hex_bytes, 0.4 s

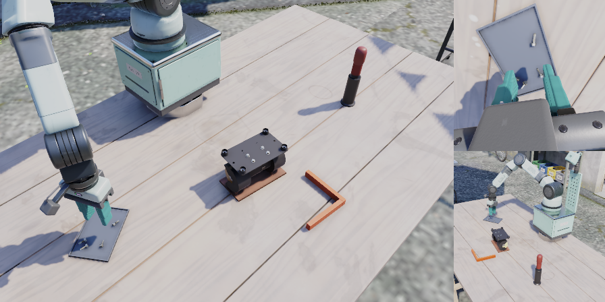R -302 740 530, 0 100 0, 94 0 -33, 36. Camera 814, 0 71 71, 100 1 0

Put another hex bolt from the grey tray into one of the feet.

87782184E7FE7FDAE7AE2
